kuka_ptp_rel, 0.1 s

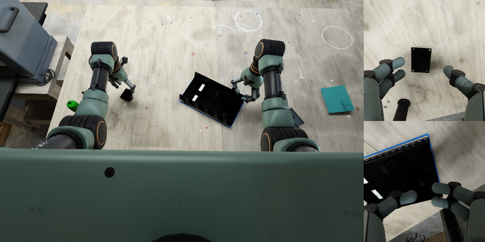R joints 23 6 74 13 -107 135, 505 -261 134, -18 13 -97, -70 -71 4, 21, tips 0 -19 130, 12 19 131, -12 18 131. L joints 28 5 60 4 -88 62, 567 273 97, -1 0 -100, -43 -90 0, 63, tips 0 41 145, 12 -40 146, -12 -40 146. Torso joints 855. Base. Camera 120 -11 829, 35 1 -94, 1 -100 -1

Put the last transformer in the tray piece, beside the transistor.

R: PTP_REL {A1 0.43, A2 0.31, A3 -1.01, A4 0.38, A5 0.43, A6 -0.20}
L: PTP_REL {A1 0.46, A2 -0.34, A3 -0.74, A4 -0.49, A5 0.17, A6 0.09}
L: GRIP(63.7)
SET_base({forward -0.6, left 0.7, turn_left 0.00})
